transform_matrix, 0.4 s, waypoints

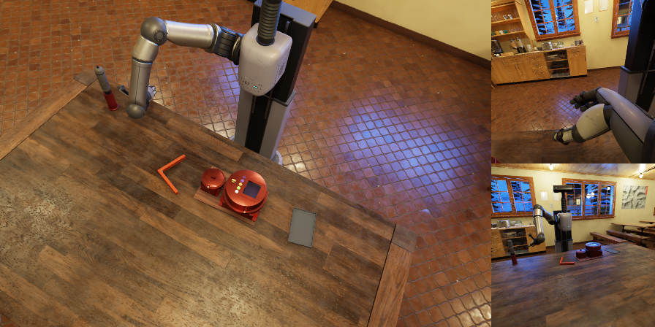R 299 -432 146, -28 -78 -55, -94 33 1, 57, tips 13 8 106, 18 76 107, 4 78 106, -10 81 103. Base. Camera 973 336 1168, -50 -17 -85, -48 87 10
matrix: -0.173 -0.945 -0.278 0.299 -0.527 0.327 -0.784 -0.432 0.832 0.010 -0.554 0.146; gripper: 0.057; thumb: 0.013 0.008 0.106; index: 0.018 0.076 0.107; middle: 0.004 0.078 0.106; ring: -0.010 0.081 0.103
base: 0.000 0.000 0.000

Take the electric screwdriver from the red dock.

matrix: 0.057 -0.988 0.141 0.312 -0.371 -0.152 -0.916 -0.500 0.927 0.000 -0.376 0.151; gripper: 0.070; thumb: 0.013 -0.002 0.105; index: 0.018 0.081 0.105; middle: 0.004 0.081 0.106
